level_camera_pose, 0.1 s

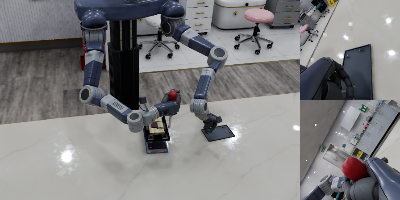R 134 833 1270, 35 -19 92, 93 -3 -36, 0, tips 35 63 103, 20 36 71, 6 36 68, -9 32 63, -22 31 60. L 328 1121 1342, -1 100 -3, -69 -3 -73, 0, tips 18 -40 106, 19 -53 108, 7 -45 63, -10 -43 56, -22 -42 51. Base. Camera 1149, 1 57 82, 100 -2 0
R534708567535481592593497464000t500500500i500500500m500500500r500500500l500500500 L582780585499600497431497427000t500500500i500500500m500500500r500500500l500500500 B500500500

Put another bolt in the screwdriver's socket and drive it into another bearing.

R539708559545469584589506455000t499502499i502510484m500509488r498511492l500509488 L579777584490598485425483436001t500495498i501505497
